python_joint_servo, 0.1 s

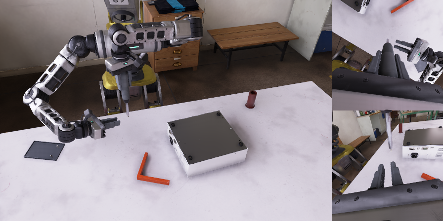R joints 37 50 -44 94 -46 81 -89, 370 -122 899, -35 91 -24, 93 37 7, 16. L joints 120 2 -89 82 -60 95 106, 365 -67 1077, -1 0 -100, 40 -92 0, 30. Torso joints 346. Base. Camera 1271 -139 1710, -74 19 -65, 25 97 0
right.servo_j([0.649, 0.866, -0.770, 1.646, -0.804, 1.420, -1.548])
right.gripper.move(0.016)
left.servo_j([2.096, 0.039, -1.560, 1.438, -1.047, 1.665, 1.844])
left.gripper.move(0.030)
torso.move(0.346)
base.move(0.000, 0.000, 0.000)

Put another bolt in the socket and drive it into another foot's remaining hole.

right.servo_j([0.678, 0.947, -0.739, 1.650, -0.881, 1.502, -1.675])
left.servo_j([2.086, 0.148, -1.557, 1.492, -1.061, 1.694, 1.753])
left.gripper.move(0.000)
